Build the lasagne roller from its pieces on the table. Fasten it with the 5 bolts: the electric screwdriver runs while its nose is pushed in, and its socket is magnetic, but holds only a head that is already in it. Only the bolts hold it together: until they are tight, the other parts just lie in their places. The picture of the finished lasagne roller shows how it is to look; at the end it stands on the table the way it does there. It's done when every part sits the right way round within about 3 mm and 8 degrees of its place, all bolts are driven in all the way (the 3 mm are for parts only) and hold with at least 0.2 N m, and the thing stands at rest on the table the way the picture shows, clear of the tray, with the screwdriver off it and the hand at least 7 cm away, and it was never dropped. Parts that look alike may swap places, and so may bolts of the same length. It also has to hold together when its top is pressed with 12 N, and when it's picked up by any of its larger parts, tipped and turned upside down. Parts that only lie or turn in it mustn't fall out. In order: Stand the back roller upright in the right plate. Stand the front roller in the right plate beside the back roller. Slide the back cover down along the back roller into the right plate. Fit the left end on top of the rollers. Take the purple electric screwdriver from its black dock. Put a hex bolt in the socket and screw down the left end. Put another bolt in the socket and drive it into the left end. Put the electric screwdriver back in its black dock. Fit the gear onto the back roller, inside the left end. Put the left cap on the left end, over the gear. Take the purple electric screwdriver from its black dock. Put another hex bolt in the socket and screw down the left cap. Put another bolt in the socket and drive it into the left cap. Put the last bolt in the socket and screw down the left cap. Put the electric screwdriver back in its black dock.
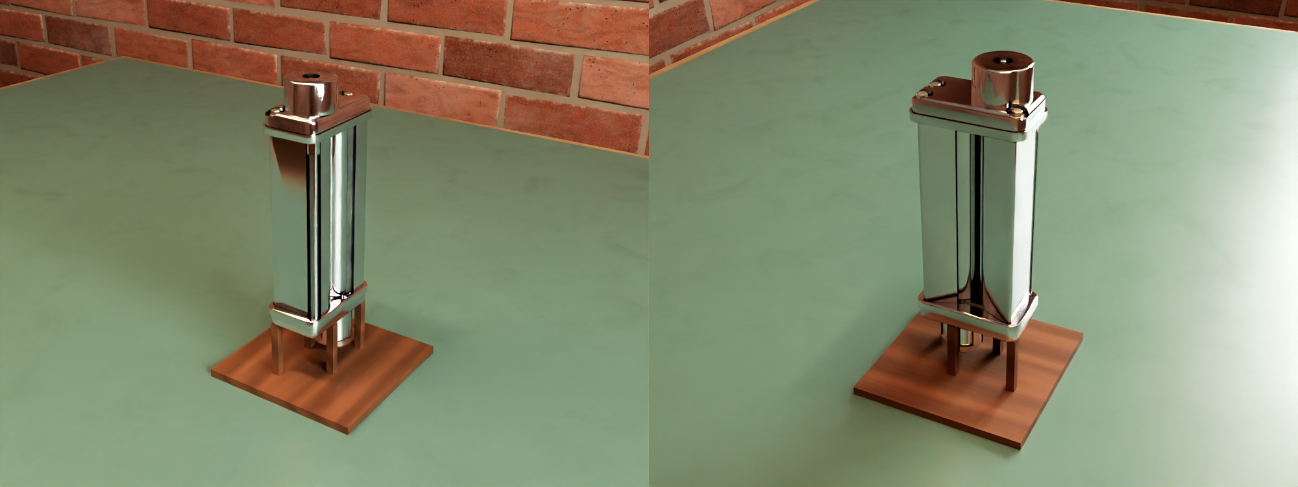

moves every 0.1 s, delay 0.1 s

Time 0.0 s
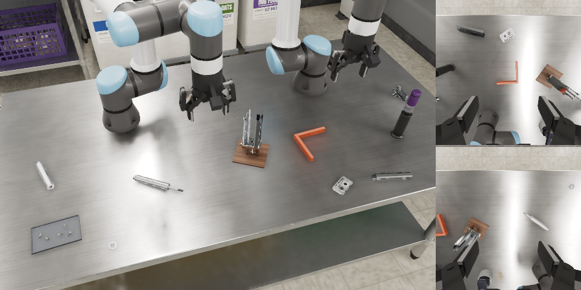C546 R494669441500600500404500473085 L598668482500600500404500473085

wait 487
R499500500500500500460
R495503501500503500460
R488506502499507499464
R478510504498511498500
R470514506498516498500
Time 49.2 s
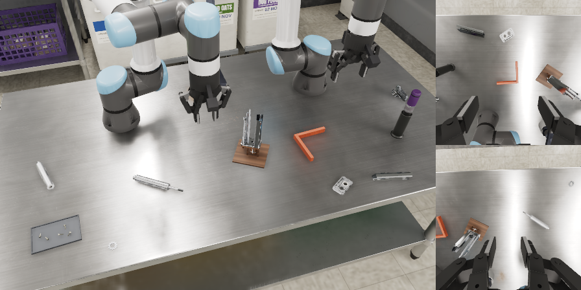C546 R491671441500600500402500478040 L598668482500600500404500473085

R462519507497520497500
R456522508497523497500
R454522509497524496500
R455523509497525496500
R454522509497525496500
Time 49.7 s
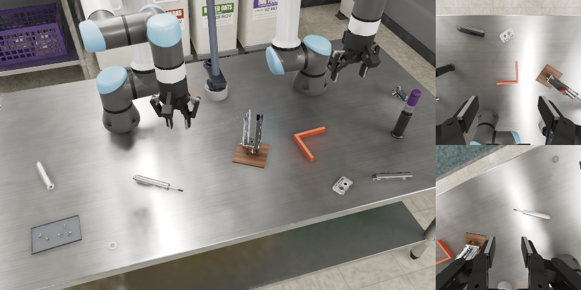C546 R471681445505600494401506516040 L598668482500600500404500473085

R453523509498524496500
R453523509498524495500
R454523508498524495500
R454522508499524495500
R454521508499524495500
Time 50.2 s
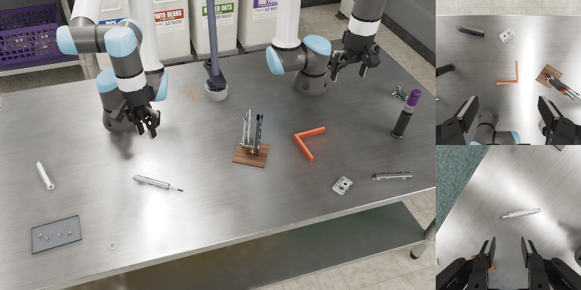C546 R445694450511599487420517557040 L598668482500600500404500473085

R455521508499524494500
R454522508499524494500
R453522508500524494500
R454521509500523493500
R454522509501523492500
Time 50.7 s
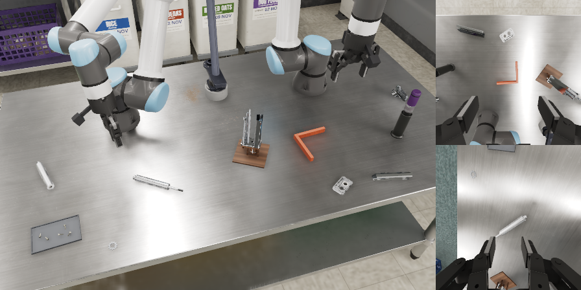C546 R420706455515597480456525586040 L598668482500600500404500473085

R453523509501523493500
R454523508501523493500
R454523508501524492500
R454523508502523491500
R454522508502522491500
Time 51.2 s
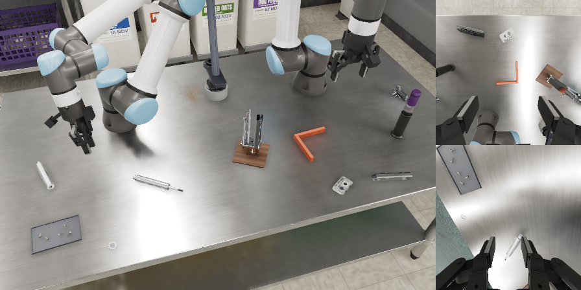C546 R395719459520594473502528596040 L598668482500600500404500473085

R455522508502522491500
R453523509502523491500
R454524509502523490500
R455523508503522490500
R454523507503522490500
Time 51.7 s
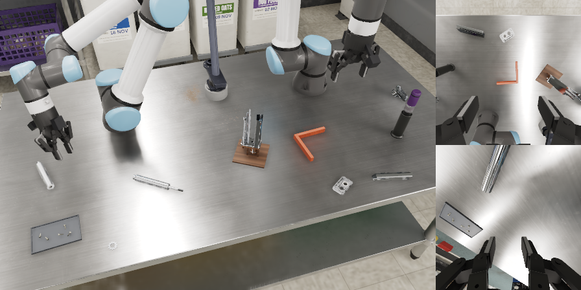C546 R370731464525591466546519586040 L598668482500600500404500473085

R456522507503522490500
R460520507503519491500
R465517507502516492500
R474512505502512494500
R484508503501507497500
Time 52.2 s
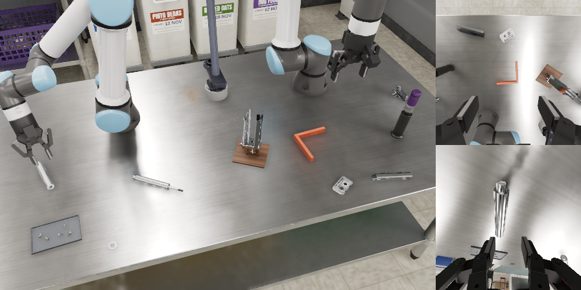C546 R347742468529587460577503564040 L598668482500600500404500473085

R492504500501503499500
L500500500
hold
hold
R500500500
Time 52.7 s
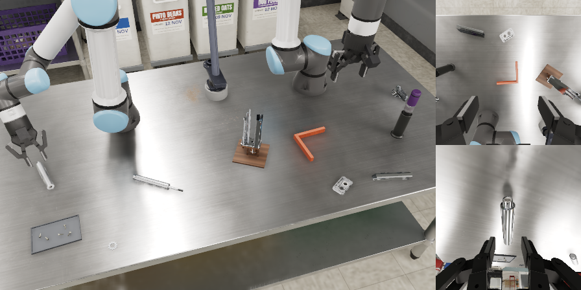C546 R343744469530587460581499558040 L598668482500600500404500473085

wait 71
R500501500
R501504499
R502508498
R502513496
R503517494
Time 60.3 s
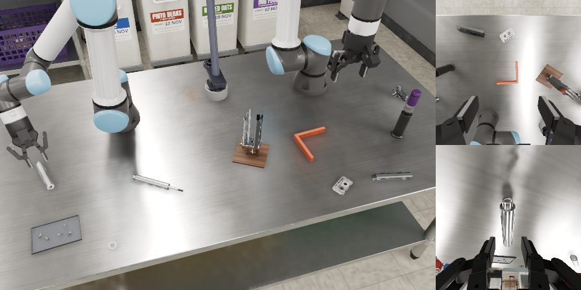C546 R343746469530587460581499558040 L598668482500600500404500473085

R504519493
R505517493
R504512495
R502508497
R501505498
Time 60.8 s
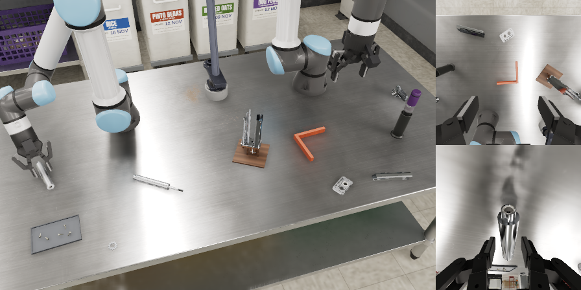C546 R345755465530587460581499559040 L598668482500600500404500473085

hold
hold
R500500500500500501460
hold
hold
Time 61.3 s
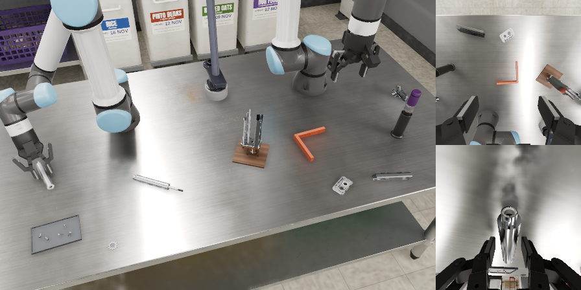C546 R345756465529587460581500558040 L598668482500600500404500473085

hold
hold
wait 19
R500499500 L497499500500499500460
R500496500 L492498501500497500460
R500488500 L484497502500493500460
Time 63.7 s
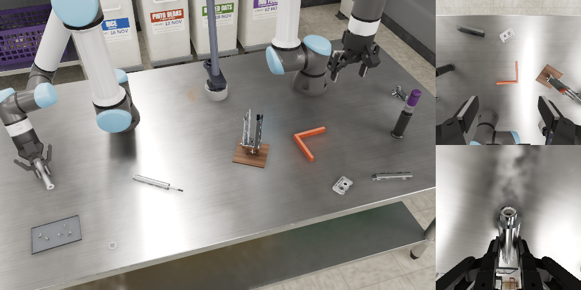C546 R345756465529587460581500558023 L597668482500600500404500472085

R500479500 L475495503500489500500
R501470500499499500500 L466493504500486500500
R505463499499497500500 L459492506500483500460
R513461498499492501500 L455491506500481501483
R523464497498487503500 L453491506500481501500
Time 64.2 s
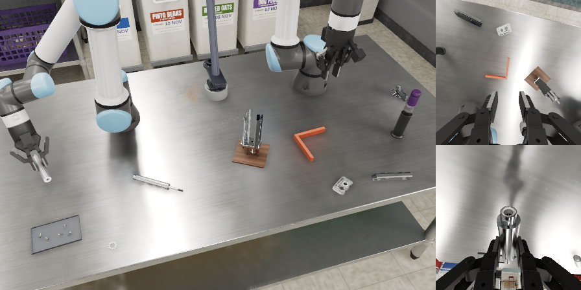C546 R347744464529587460580501560023 L582665484501600500412501452037

R532468496497482504500 L453491506500481501500
R540471496495477504500 L453490506500480501500
R545474497494473504500 L454490506500480501500
R547476497494472504500 L454491506500480501500
R548477498493471504500 L454490506500480501500
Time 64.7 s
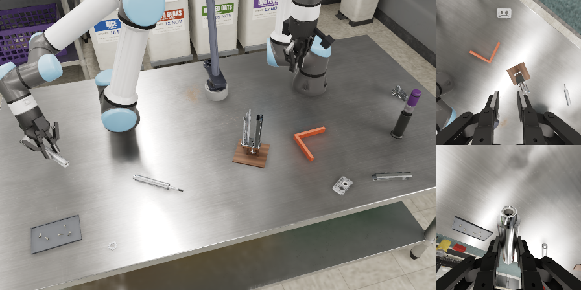C546 R365728463535587465553512584023 L556660487501600500436501423028

R548478500493471504500 L453491505500481501500
R548479501492471503500 L456493505500482501500
R549480501491470502500 L462498504500485501500
R550480502490470502500 L471502503500488501500
R550481502490470501500 L482507502500492501500
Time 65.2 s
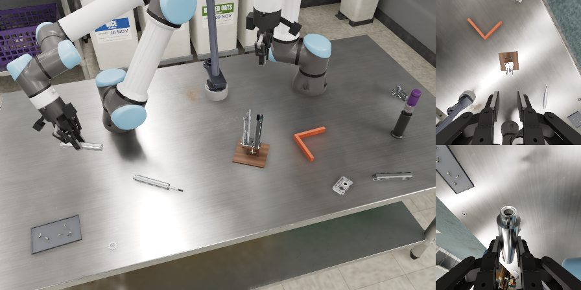C546 R391716463544586475502528596023 L533656490502600500466500406028

R549482502489470500500 L490509501500496502500
R549482504488470500500 L496509500
R549482505487470500500 L499506500
R549483505487470499500 L500503500500500500500
R549483505487470498500
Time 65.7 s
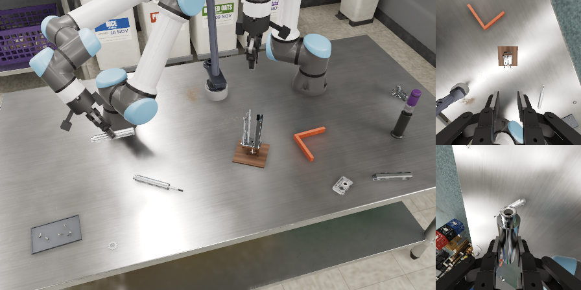C546 R418707464553583484451545575023 L527660491500600500474500403028

R548483505486471497500
R547484506485472496500
R548484507485472496500
R548485507484472496500
R547485507483472495500
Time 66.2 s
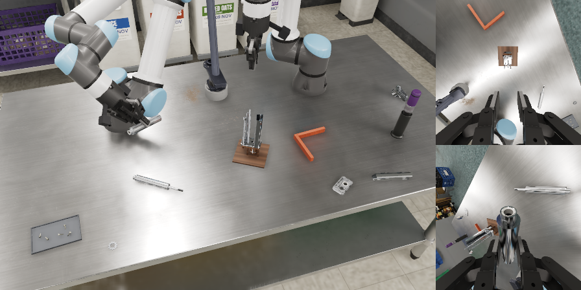C546 R445699468561579494425561526023 L527660491500600500474500403028

R546486508483473494500
R546486508483474493500
R546487509482474492500
R546488510482474492500
R545489510481476492500
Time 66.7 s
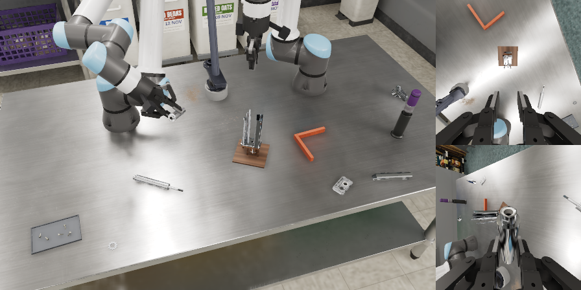C546 R470692472569572504433566467023 L527660491500600500474500403028

R545489510480476491500
R545489511480476490500
R545491512480477490500
R544492513480477489500
R544493514479478488500
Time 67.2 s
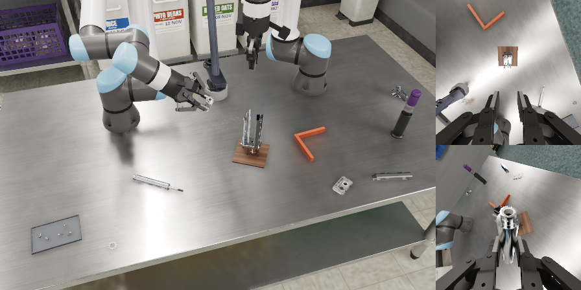C546 R494687478575565512467553421023 L527660491500600500474500403028

R543494515478478488500
R542495516478479488500
R539497516480481488500
R534499516482484488500
R527500514485487490500
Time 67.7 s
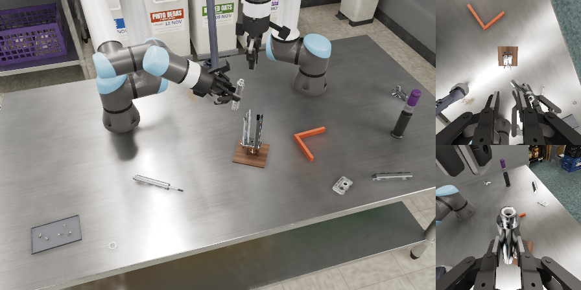C546 R517685486581556520511519403023 L527660491500600500474500403028

R518501510490491493500
R510500505494495495500
R505500502
R501499501499499499500
R500499500
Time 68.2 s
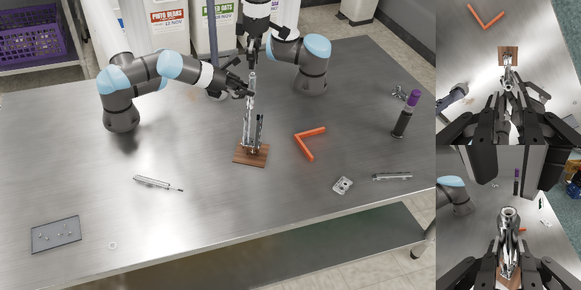C546 R526686491583550523526501404023 L527660491500600500474500403028

hold
hold
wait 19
L501503500
L501506500
L501510500
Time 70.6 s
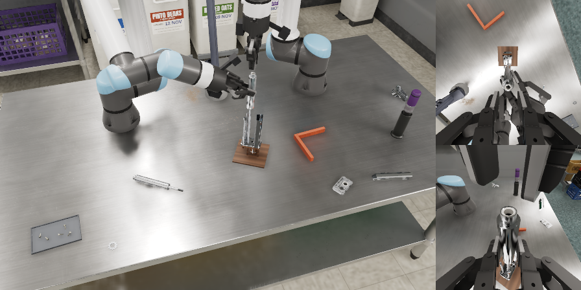C546 R526686491583550523527500404023 L527661491500600500474500403028

L500513501
L500513501
L500511500
L501509499
L501506500
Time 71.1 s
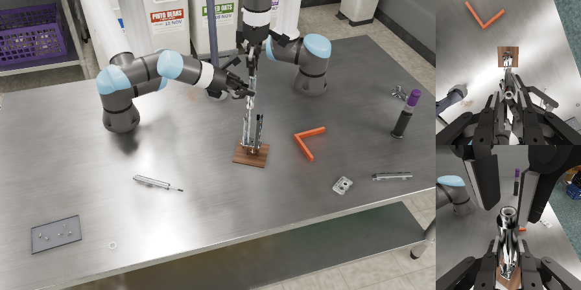C546 R526686491583550523527500404023 L527667491500600500474500403028

L500503500
hold
hold
L500500500500500500472
hold
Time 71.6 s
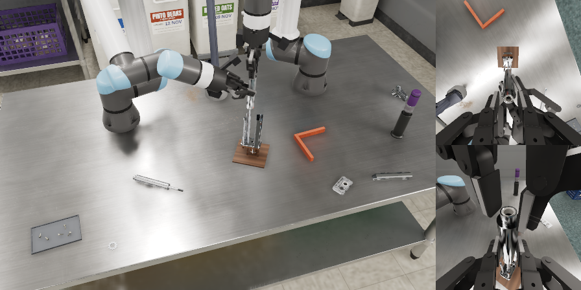C546 R526686491583550523527500404023 L527669491500600500474500403028

hold
hold
hold
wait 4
R500500500500500500517
hold
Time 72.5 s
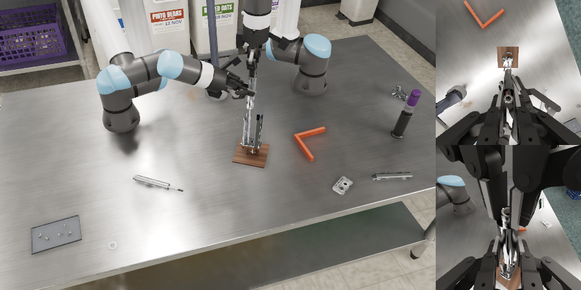C546 R526686491583550523527500404023 L527669491500600500474500403015

hold
hold
hold
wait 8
R499499500
R497498499
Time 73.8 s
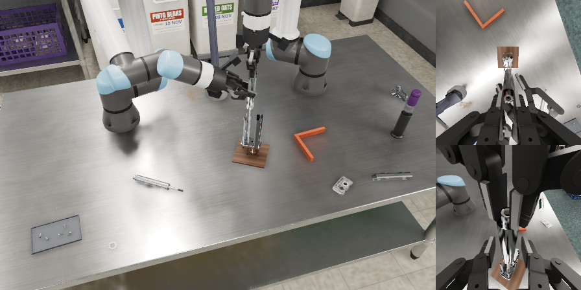C546 R526686491583550523527500404040 L527669491500600500474500403015

R492496498
R486492496 L499499500
R480488494 L499500499
R474485493501500500500
R471485492503502502500
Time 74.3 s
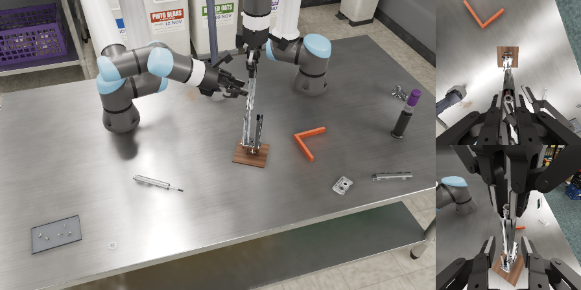C546 R519682489584550523527500404040 L527669491500600500474500403015

R471490491506505504500
R473498491510508506500
R475508492515511508500
R477514492519514510500
R478518491522517511500
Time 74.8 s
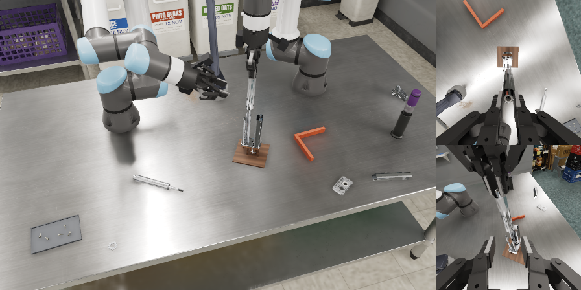C546 R504680484582553521511520403040 L527669491500600500474500403015

R479521491523519512500
R479522491523520511500
R479521491522520511500
R479521492521521511500
R479520492520521510500
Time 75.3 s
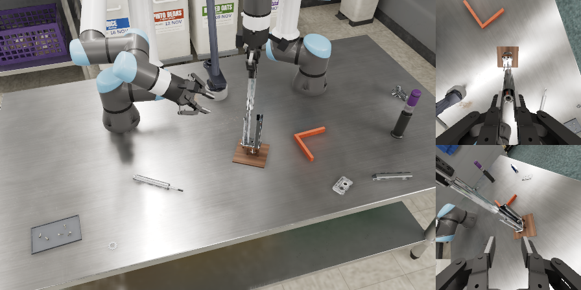C546 R492691479578561516471557423040 L527669491500600500474500403015

R478521491521522509500
R478521491520522509500
R478521491520522509500
R479520492519523508500
R479521492519524508500
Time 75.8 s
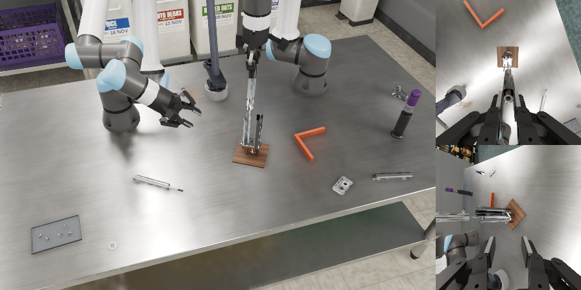C546 R480703474572568509437571469040 L527669491500600500474500403015

R479521492519524507500
R478521491518524507500
R478520491517524506500
R478520491518525506500
R479520492517525506500
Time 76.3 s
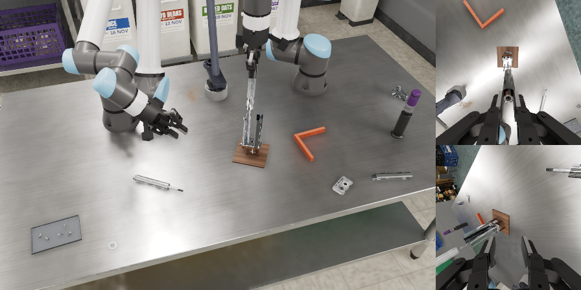C546 R468714470567574503428564526040 L527669491500600500474500403015

R479520491517526505500
R478521491516527505500
R479521492516526504500
R478521492516527504500
R479520492515527504500
